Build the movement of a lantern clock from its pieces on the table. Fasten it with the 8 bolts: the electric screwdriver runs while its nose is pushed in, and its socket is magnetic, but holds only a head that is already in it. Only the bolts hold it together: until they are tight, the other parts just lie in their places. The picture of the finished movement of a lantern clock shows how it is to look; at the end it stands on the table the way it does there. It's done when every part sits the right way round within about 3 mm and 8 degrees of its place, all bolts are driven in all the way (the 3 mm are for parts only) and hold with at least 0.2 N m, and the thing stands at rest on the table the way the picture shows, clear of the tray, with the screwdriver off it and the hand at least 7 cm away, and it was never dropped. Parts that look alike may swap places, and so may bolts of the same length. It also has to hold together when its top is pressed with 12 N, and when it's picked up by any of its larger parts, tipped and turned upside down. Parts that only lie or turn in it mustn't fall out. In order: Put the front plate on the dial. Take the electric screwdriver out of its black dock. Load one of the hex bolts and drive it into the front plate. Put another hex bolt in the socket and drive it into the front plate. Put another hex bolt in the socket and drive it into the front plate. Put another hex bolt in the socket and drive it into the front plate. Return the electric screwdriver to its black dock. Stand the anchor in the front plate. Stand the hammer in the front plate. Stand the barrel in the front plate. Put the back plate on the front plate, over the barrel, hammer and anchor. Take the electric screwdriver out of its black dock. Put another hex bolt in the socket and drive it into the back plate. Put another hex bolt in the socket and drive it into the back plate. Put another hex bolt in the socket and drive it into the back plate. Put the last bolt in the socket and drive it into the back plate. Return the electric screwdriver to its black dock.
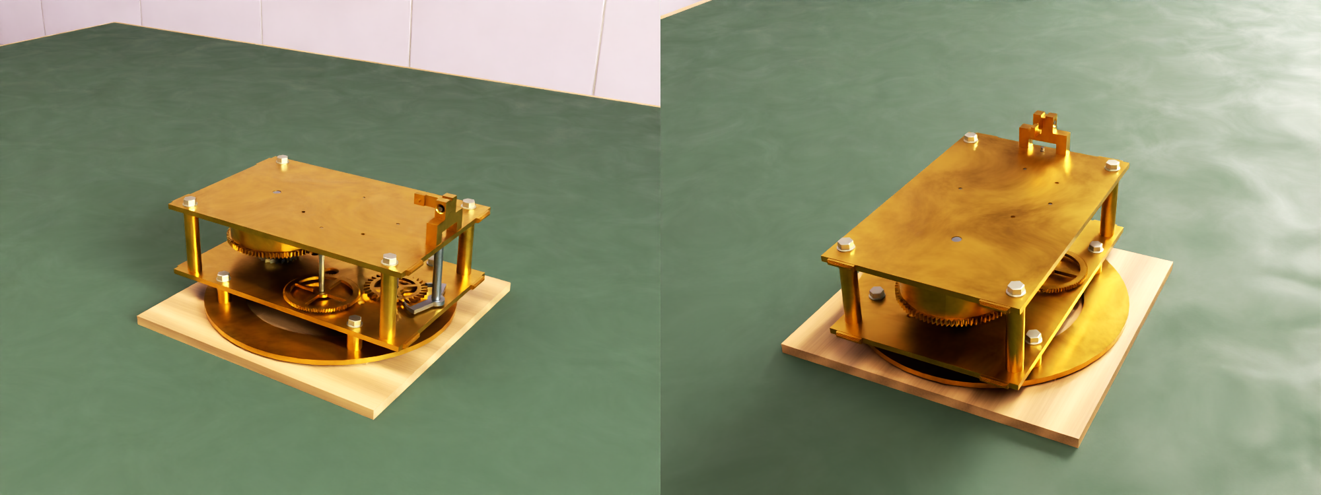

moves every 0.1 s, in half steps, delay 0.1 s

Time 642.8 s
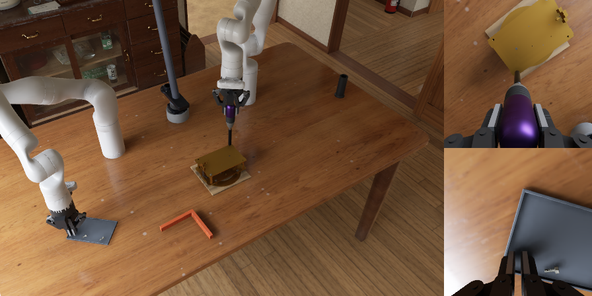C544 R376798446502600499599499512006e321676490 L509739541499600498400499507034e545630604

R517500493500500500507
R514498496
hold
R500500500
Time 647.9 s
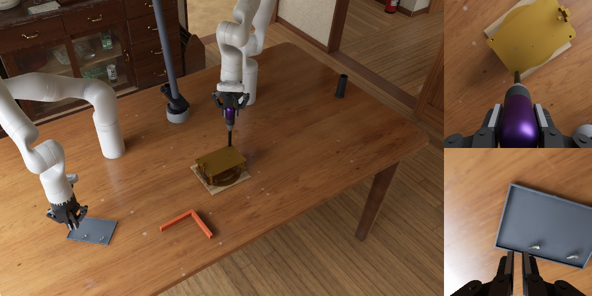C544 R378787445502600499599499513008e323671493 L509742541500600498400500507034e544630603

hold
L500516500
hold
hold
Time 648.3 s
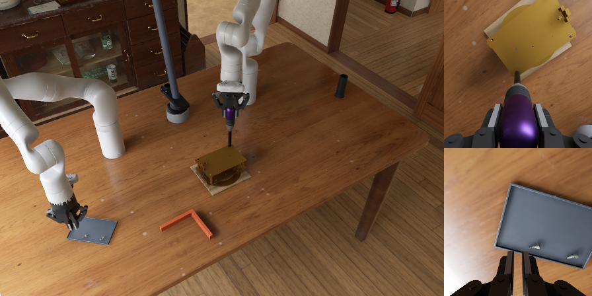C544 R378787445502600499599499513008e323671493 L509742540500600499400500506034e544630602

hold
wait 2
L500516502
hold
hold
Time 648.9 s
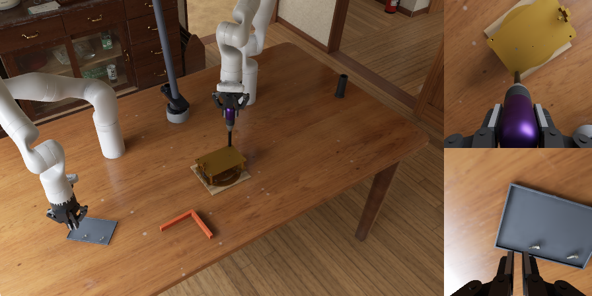C544 R378787445502600499599499513008e323671493 L509742541500600498400500507034e544630603

hold
hold
hold
hold
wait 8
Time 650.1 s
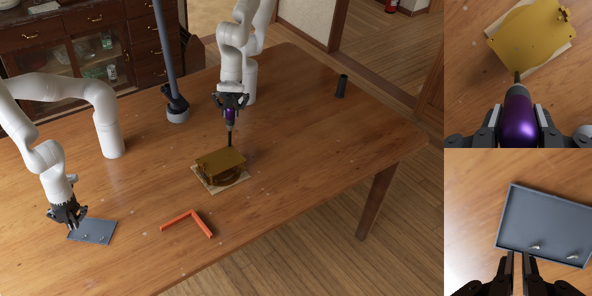C544 R378787445502600499599499513008e323671493 L509742541500600498400500507034e543630603

hold
hold
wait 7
R500500500500502500500
R502498500500508500500
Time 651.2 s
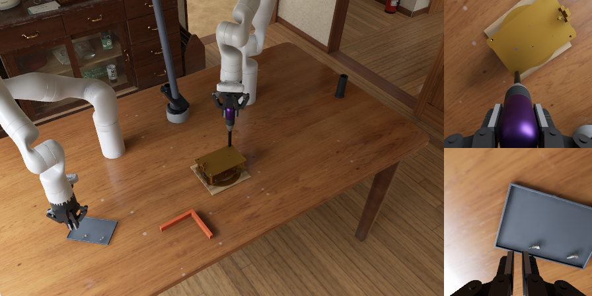C544 R378787445502600499599499512008e323670493 L509742541500600498400500507034e544630603

R504496499500518500505
R508494499500532500500e512490498
R510492498500544500503
R512492498500550500500
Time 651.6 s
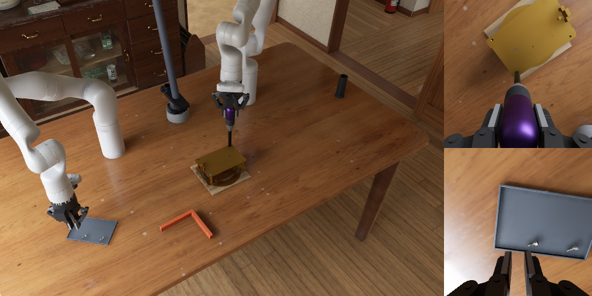C544 R379786445501600499600499490013e326668493 L509742541500600498400500507034e544630603

R510490498500552500500
R510490498500552500500
R510490498500552500500
R512492498500554500500
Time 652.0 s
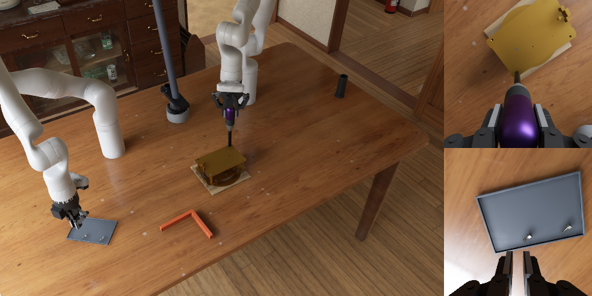C544 R381784445500600498589499454011e332662493 L509742541500600498400500507034e543630603

R510490496500554500500e522480501
R514492498500554498500
R510494498500554500500
R512500498500550500500
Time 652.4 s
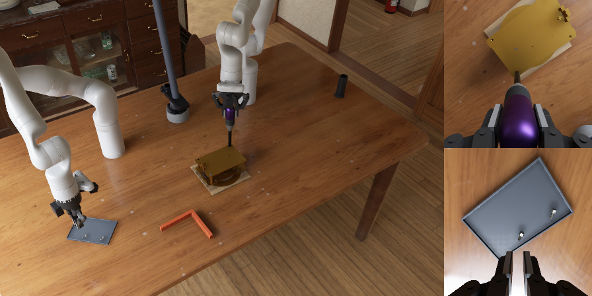C544 R383783444500600498563499422011e337658493 L509742541500600498400500507034e544630603

R512508498500546500500
R506520499500532500500
R504528499
R500522500
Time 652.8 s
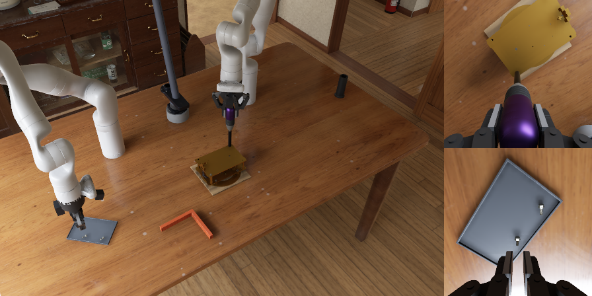C544 R384785444499600498543499410011e341656492 L509742541500600498400500507034e544630603

hold
R500500500
hold
hold
L500514502
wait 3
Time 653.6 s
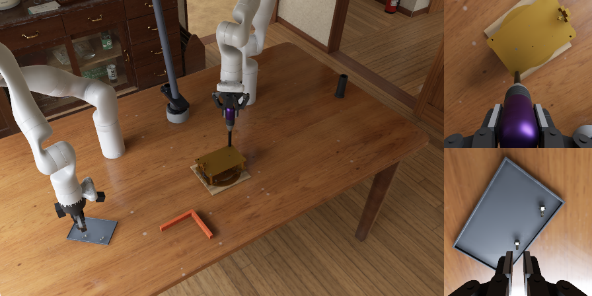C544 R384787444499600498544499410011e341657490 L509742541500600498400500507034e544630603

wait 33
L500516502
hold
hold
hold
hold
hold
hold
hold
hold
hold
hold
hold
hold
hold
hold
R506504499 L500510502
R522514497500496500500 L500494502
R542524495500492500500 L498470498
R562534492500488500500 L491442491
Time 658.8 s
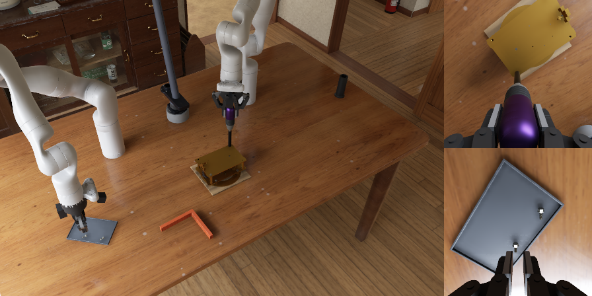C544 R387789444499600498545499411011e344659487 L509741541500600498400500507034e543630604

R565536492500488500500e534530448 L478430473
R548534494500490500500 L458452450
R524524496 L443480432
R510516498 L437494425
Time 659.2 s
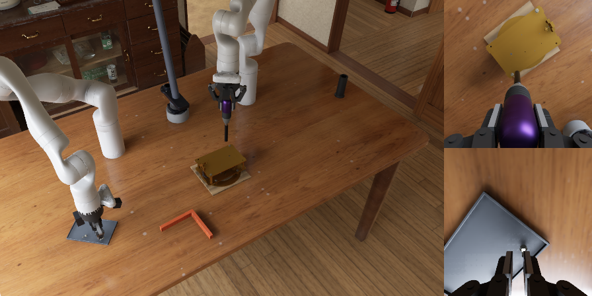C544 R398796442499600499552499415011e350664478 L502730534499600499400499507034e541633596

L435496423
R500502500 L435498423
L433500424
L433500424
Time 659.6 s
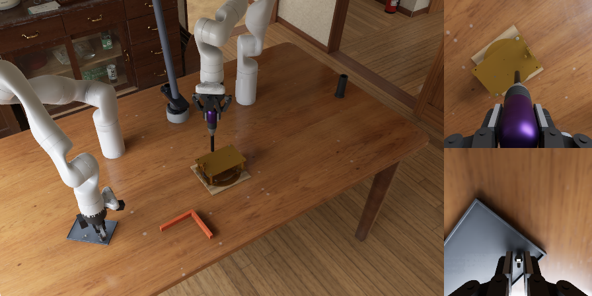C544 R399797442499600498552499415011e350664477 L489729517499600499400499506034e533642578

R500500500500500500496 L435500423
L438496427
L445496434
R500502500 L458498450
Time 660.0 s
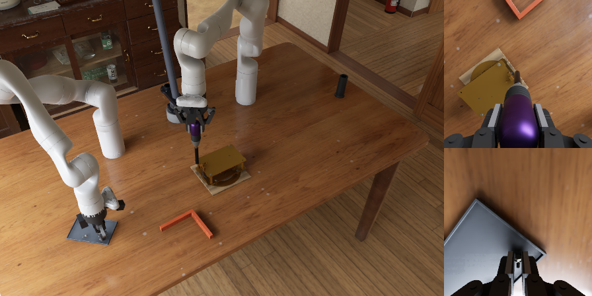C544 R399797442499600498552499415008e350664477 L476729502499600499400499507034e519655563

L475500468
R500502500502500500497 L487500484
R500502502
R503502506
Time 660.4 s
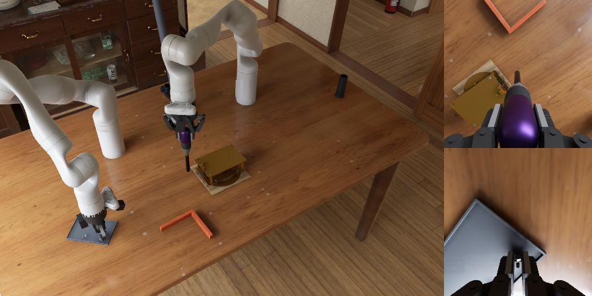C544 R399797442499600499552499415007e350665477 L471730496499600499400499507034e514659560

R506502511
R508502513
R506502511500500500505
R503502508
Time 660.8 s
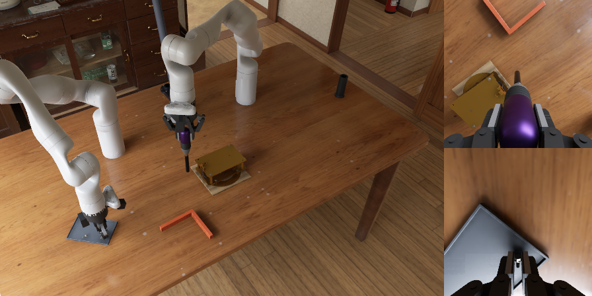C544 R400797444499600499552499415007e351664477 L471730496499600498400499507034e515659560

hold
hold
R500502500
hold
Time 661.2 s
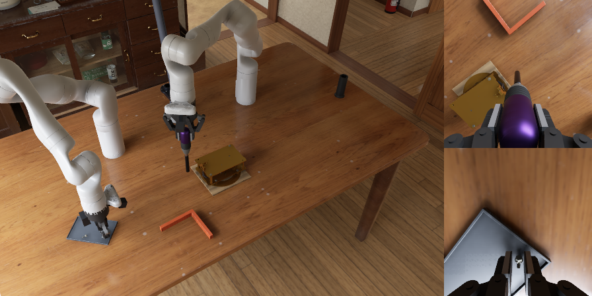C544 R400797445500600499552499415013e351663477 L471730496499600498400499507034e515659560

R500498500
R500488500
R500474500500500500497
R500460498
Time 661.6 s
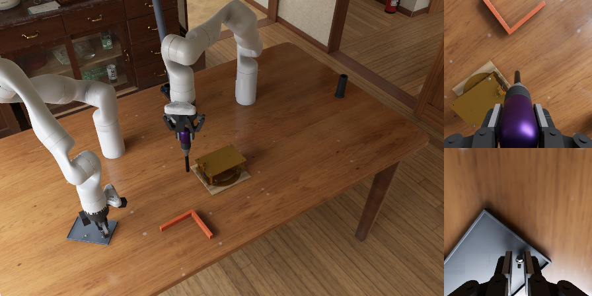C544 R400796445500600499552500415013e351662479 L471730496499600498400499507034e515659560

R502456500
R500464500
R500476500
R500490500500500500500
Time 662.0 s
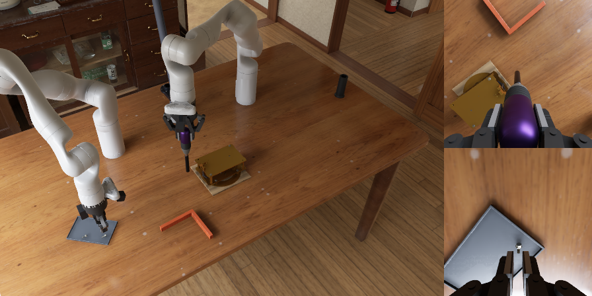C544 R401788445500600499552499415009e350658483 L471730496499600498400499507034e515659560

hold
hold
hold
hold
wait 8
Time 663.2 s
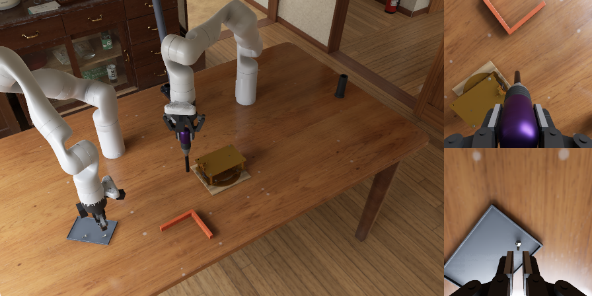C544 R401787445500600499552499415009e350658483 L471730496499600498400499507034e515659560

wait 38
R500500500500500500505
R500492500500502500500 L500494500
R500482500500506500500 L502488498
R499480496500510500500 L501488496
R499492496500510500500
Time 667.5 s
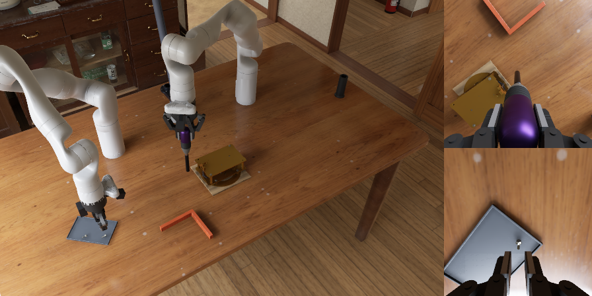C544 R401785445500600498550499413014e351656485 L471728496499600498400499507034e514659560

R498506498500508500497
R498518500
R498520502
hold
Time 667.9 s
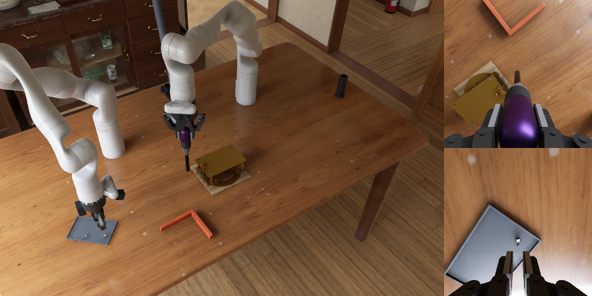C544 R400787445500600499546499411011e351657484 L471728495499600498400499507034e514660560

hold
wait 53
R500500500500500500497
R495492497497498505500
R491482495492496513506
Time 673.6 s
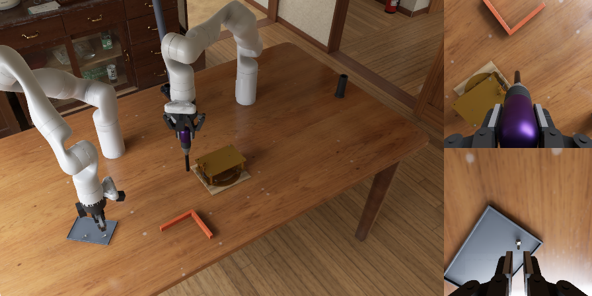C544 R400787445499600498546499411011e352656484 L471728495499600498400499507034e514660560

R489482494489494520500
R485492494489494522500
R487506494491496518500
R496518499e520506485
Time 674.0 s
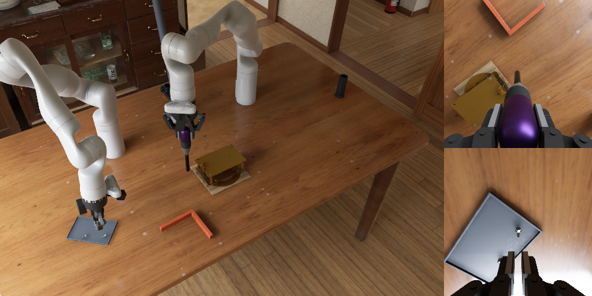C544 R397784443486599491549499413007e361652485 L471728495499600498400499507034e514660560

R500518502
R500510502
hold
R500500500
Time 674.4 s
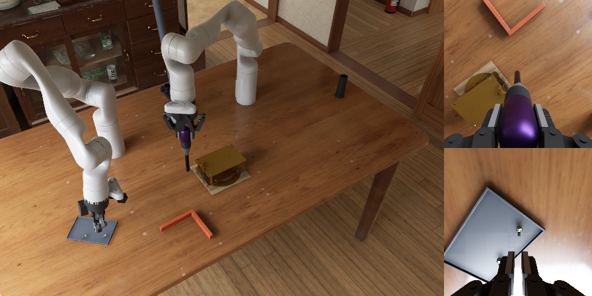C544 R397787443484598490550499413007e362653483 L471728495499600498400499507034e514660560

hold
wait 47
R495498505502496500505
R482496515504488497500
R468492525505480495504
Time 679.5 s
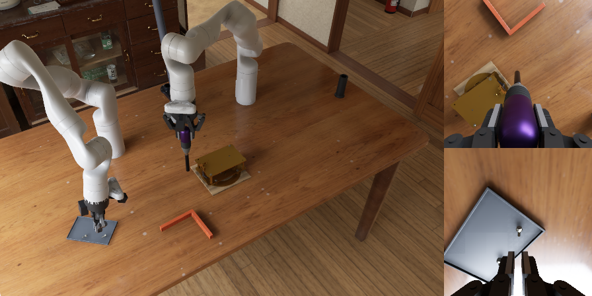C544 R396787444485598490552499414007e359653484 L471728495499600498400499507034e514660560

R457488535507472495500
R454486540509468493500
R452486542509468493500
R452486542509468493500
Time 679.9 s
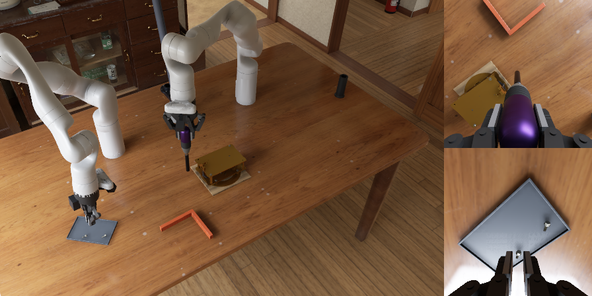C544 R388785451491599493568501427011e346651494 L471728495499600498400499507034e514660560

R452490542507468493500
R450496540507468493500e427514552
R451500538507468491500
R462510530507476493500
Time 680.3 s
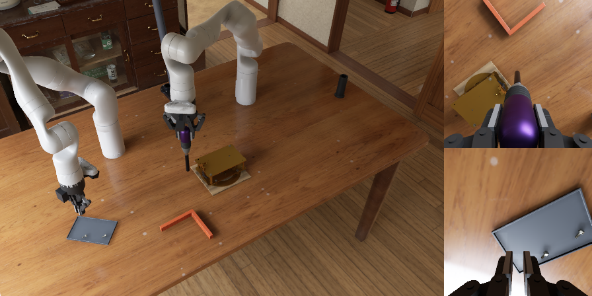C544 R378783460498600496584500445011e332653506 L471728495499600498400499507034e514660560

R480526517504488497500
R497528505502496500500
R500516502
hold
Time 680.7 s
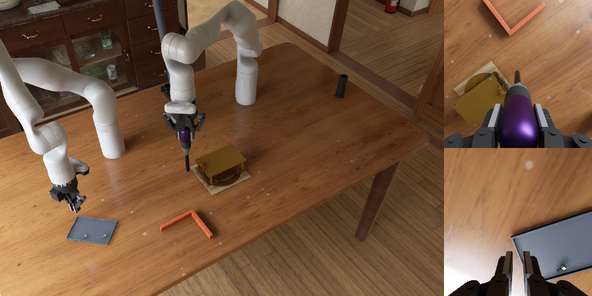C544 R374787463500600499588499453011e328656505 L471728495499600498400499507034e514660560

R500500500
hold
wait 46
R500500500500500500503
R507498493498504500503
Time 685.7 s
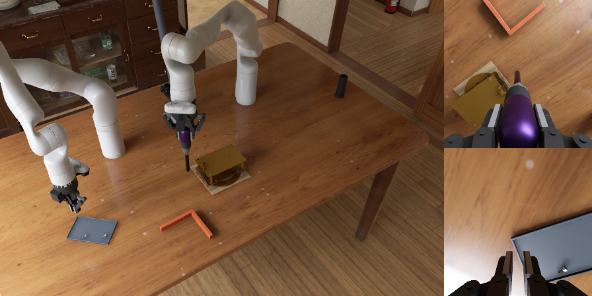C544 R374787463500600499588499453011e328656505 L471728495499600498400499507034e514660560

R518496485496510503503
R532490473497518505503
R543488465495524507495
R550488458493528507500
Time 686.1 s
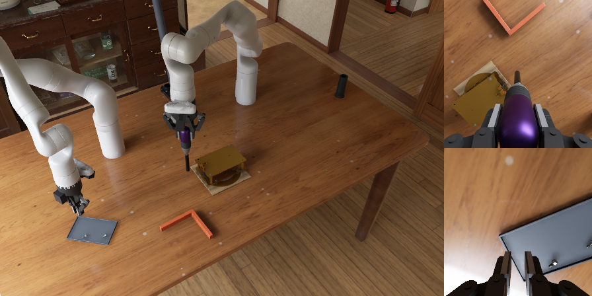C544 R380785458497600496582500442015e336653500 L471728495499600498400499507034e514660560

R554488455491528507500
R555488453491530507500
R557490450491530507500
R553496453491528507500e568502457
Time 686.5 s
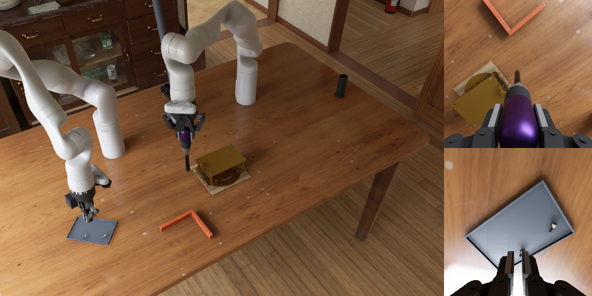C544 R391783448490599492567500426008e352651491 L471728495499600498400499507034e514660560

R548502460491526507500
R530516475493518505500
R515526490
R500526500
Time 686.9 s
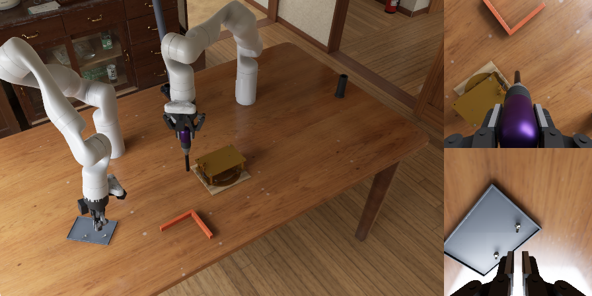C544 R398786442485598489556499417008e361653484 L471728495499600498400499507034e514660560

hold
hold
hold
hold
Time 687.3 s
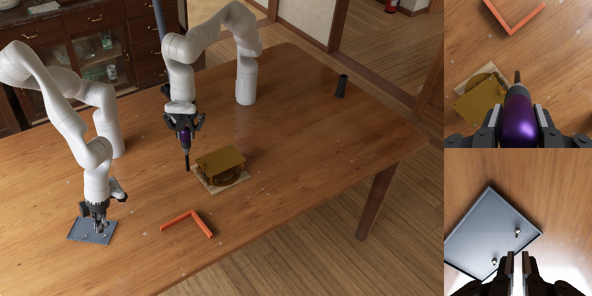C544 R398787442485598488557499418008e362653483 L471728495499600498400499506034e514660560

R500500500
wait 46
R500504500500502500500
R500514500500506500500
R498528500502512500500
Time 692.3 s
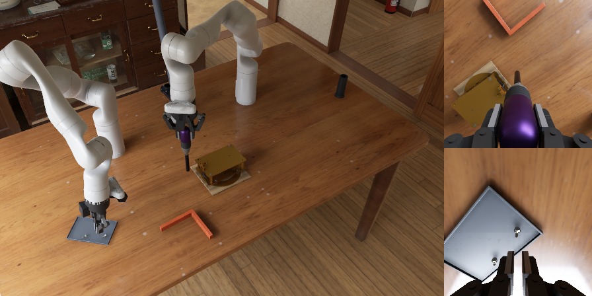C544 R398788442485598488556499417008e362654482 L471728495499600498400499507034e514660560

R498538500502516500500
R498540500500514500500
R500532500498508500500
R498520500
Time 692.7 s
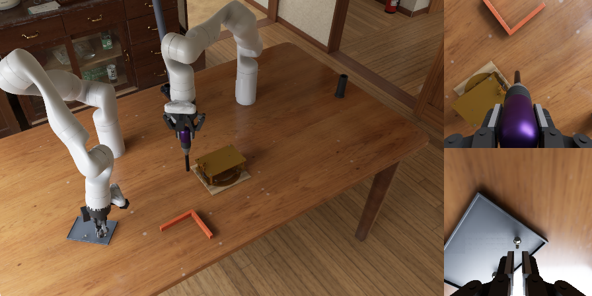C544 R397796442484598491548499412008e364658477 L471728495499600498400499507034e514660560

R500510502
R500504500500500500500
hold
hold
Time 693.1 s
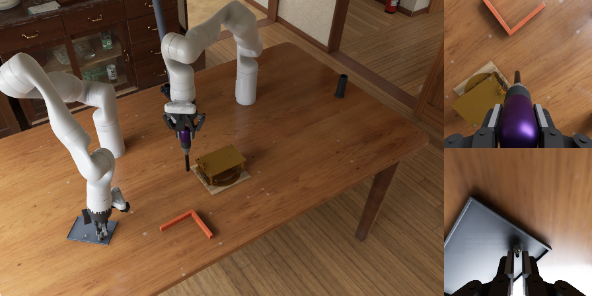C544 R397798443484598491547499412008e365658476 L471728495499600498400499507034e514660560

hold
R500500500500500500495
Re493504497
hold
hold
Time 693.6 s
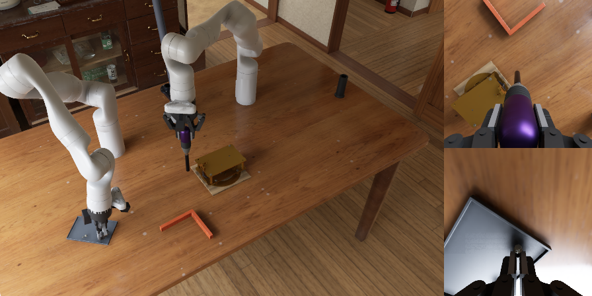C544 R397798443484598491547499412003e364659476 L471728495499600498400499507034e514660560

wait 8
R500502500500500500503
hold
hold
hold
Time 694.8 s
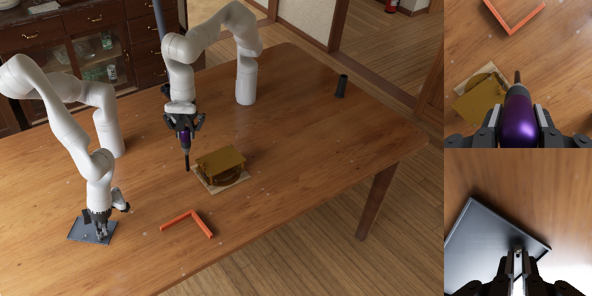C544 R397798443484598491547499412008e364659476 L471728495499600498400499507034e514660560

R500500500500500500495
hold
hold
hold
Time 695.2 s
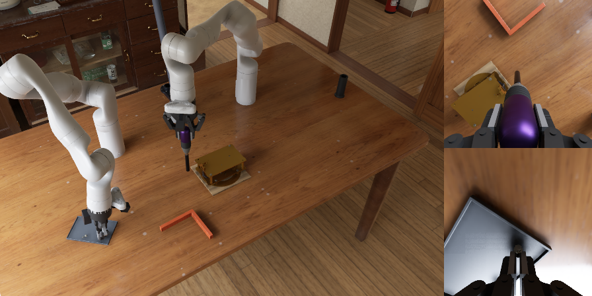C544 R397798443484598491547499412003e364659476 L471728495499600498400499507034e514660560

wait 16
R500498500
R498482500
R503462504502500498500
R516444510505498495500
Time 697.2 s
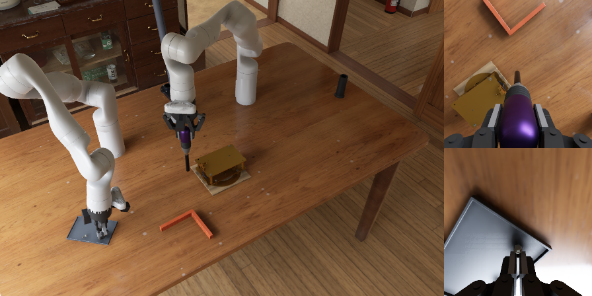C544 R397795443484598491547499412002e363657479 L471728495499600498400499507034e514660560

R532440521513496490500
R557458538525492480500
R577482551534488472500e454544475
R590498559537486468500
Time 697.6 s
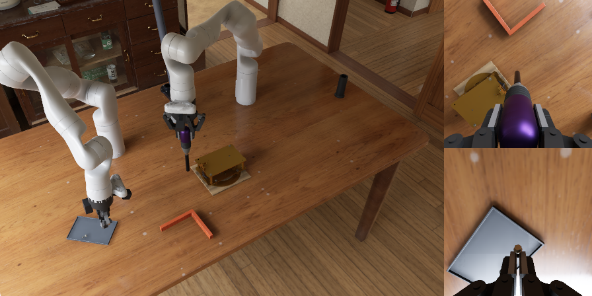C544 R406785449495600502551504414002e356658480 L471728495499600498400499507034e514660560

R592500558537486466500
R589500561537488464500
R589498561534488462500
R587496561534488462500
